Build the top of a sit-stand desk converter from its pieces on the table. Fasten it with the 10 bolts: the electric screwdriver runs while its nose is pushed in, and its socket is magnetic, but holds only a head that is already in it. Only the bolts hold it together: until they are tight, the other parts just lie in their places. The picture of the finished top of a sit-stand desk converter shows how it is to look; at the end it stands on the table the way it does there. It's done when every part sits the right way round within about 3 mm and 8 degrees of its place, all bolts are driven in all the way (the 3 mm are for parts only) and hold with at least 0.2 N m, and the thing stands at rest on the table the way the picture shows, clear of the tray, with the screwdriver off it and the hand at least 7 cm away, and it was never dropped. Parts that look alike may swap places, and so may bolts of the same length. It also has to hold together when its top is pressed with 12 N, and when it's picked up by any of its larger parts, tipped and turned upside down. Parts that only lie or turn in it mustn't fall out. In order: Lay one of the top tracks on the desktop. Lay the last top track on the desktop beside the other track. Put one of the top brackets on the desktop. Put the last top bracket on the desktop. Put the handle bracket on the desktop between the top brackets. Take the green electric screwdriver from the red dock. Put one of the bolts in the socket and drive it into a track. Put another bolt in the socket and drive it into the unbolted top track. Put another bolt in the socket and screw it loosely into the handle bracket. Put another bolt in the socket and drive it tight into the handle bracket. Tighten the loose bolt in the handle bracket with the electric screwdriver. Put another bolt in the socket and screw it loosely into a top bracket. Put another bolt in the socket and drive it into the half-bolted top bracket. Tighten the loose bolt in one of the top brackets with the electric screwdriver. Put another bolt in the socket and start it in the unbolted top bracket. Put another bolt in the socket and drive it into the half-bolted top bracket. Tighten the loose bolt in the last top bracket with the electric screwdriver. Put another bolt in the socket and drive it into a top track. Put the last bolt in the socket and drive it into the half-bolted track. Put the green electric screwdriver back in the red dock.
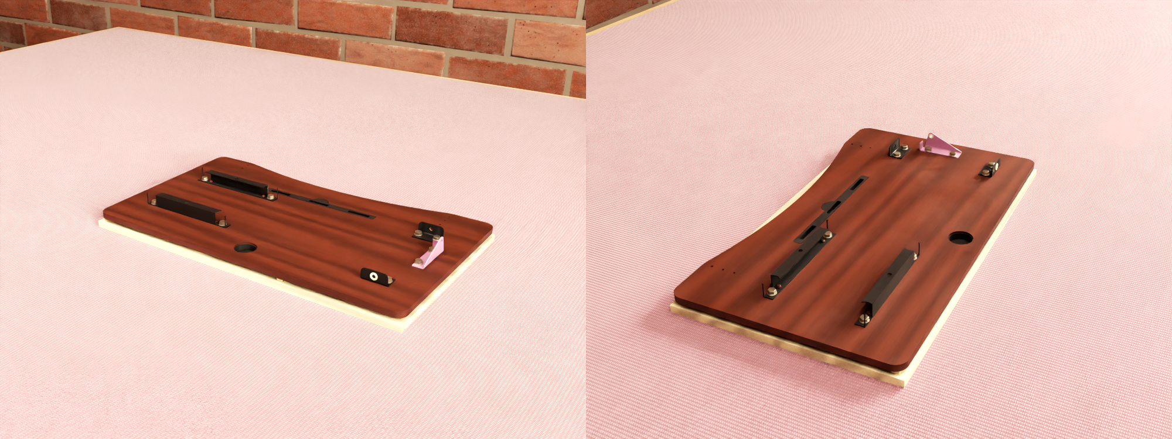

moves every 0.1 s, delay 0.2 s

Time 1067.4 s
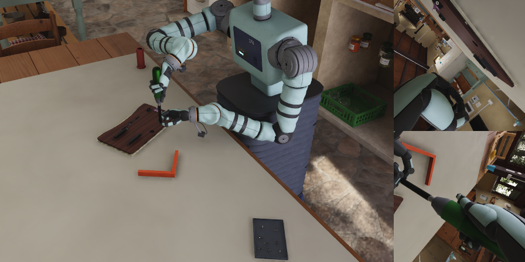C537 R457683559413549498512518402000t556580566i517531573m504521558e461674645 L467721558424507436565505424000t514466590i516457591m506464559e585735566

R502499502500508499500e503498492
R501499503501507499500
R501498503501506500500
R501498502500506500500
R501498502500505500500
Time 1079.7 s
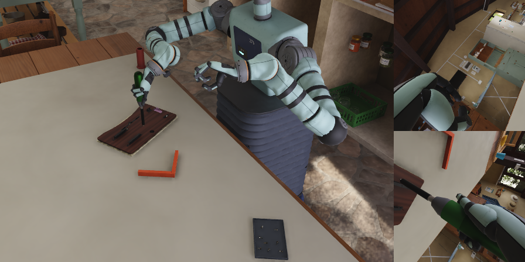C537 R439694570413549505505519402000t556580566i517531573m504521558e458677660 L503648508428567481569573496004t514473590i515448591m505464562e606682498

R496505504499499500500 L483530520514496497500
R496505503 L482535522513496497500e476526507
R497504503500499499500 L482536522513496497500
R498504503 L482536523514496497500
R499503503 L483537523514496497500
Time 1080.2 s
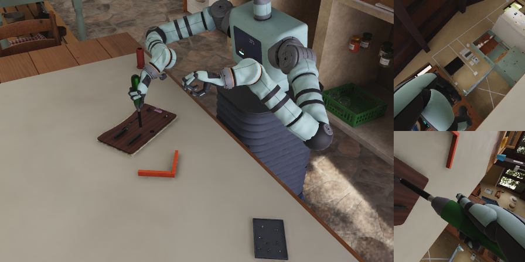C537 R436698571413549503507518402000t556580566i517531573m504521558e458679663 L494663517432573495571567520004t514473590i515448591m505464562e596688499

R500502503 L483537522513496496500
R501502502 L483536522513496496500
R501501501500499500500 L483536522514496496500
R501501501 L483537521513496495500
L483537520513495495500
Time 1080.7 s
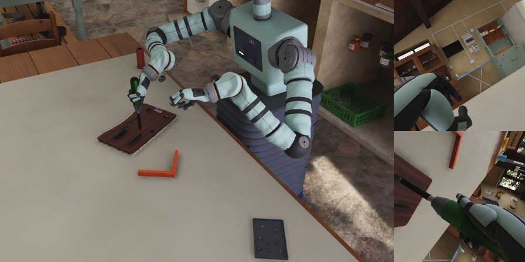C537 R435701572413549502508518402000t556580566i517531573m504521558e458680665 L483684529437577510573554542004t514473590i515448591m505464562e584704508

R501500501 L483536520513495495500
R501500501 L483536521513496495500
R501500501 L483537521513496494500
L482537521513495494500
R501499501 L482537521512495494500
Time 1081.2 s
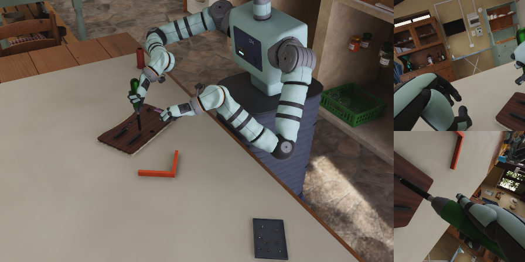C537 R435702572413549502508518402000t556580566i517531573m504521558e458681665 L473706541444579525573533560004t514473590i515448591m505464562e576718522

L482537521512496494500
L482536520512496494500
L484534518511496494500e487505518
L488529514508496496500
L493524510506497497500
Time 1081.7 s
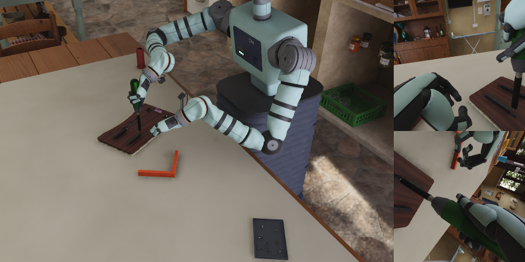C537 R434703572413549502508518402000t556580566i517531573m504521558e458681665 L462727552450577540570509571004t514473590i515448591m505464562e569725537

L497516505
L500508502501500500500
L501502501
L501499500500500500500
hold
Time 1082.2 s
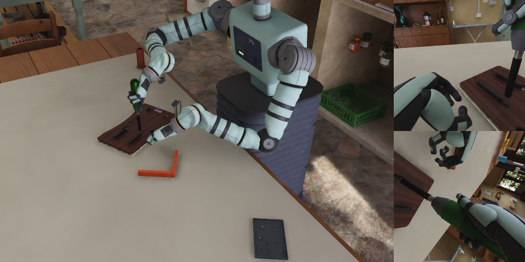C537 R434702572413549502508518402000t556580566i517531573m504521558e458681665 L459738556452576544568500573004t514473590i515448591m505464562e567727542

hold
hold
hold
hold
hold
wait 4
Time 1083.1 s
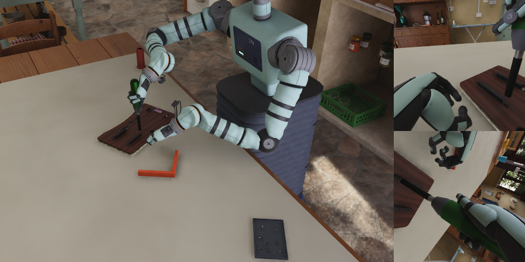C537 R434702572413549502508518402000t556580566i517531573m504521558e458681665 L459738556452576544568500573004t514473590i515448591m505464562e567727542

hold
hold
hold
hold
hold
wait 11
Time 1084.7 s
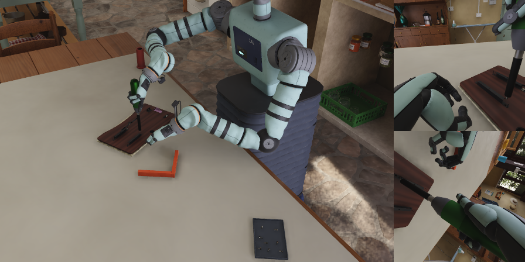C537 R434702572413549502508518402000t556580566i517531573m504521558e458681665 L459738556452576544568500573004t514473590i515448591m505464562e567727542

hold
hold
hold
hold
hold
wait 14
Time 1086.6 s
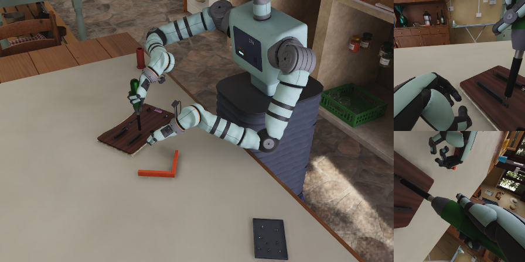C537 R434702572413549502508518402000t556580566i517531573m504521558e458681665 L459738556452576544568500573004t514473590i515448591m505464562e567727542

hold
hold
hold
hold
hold
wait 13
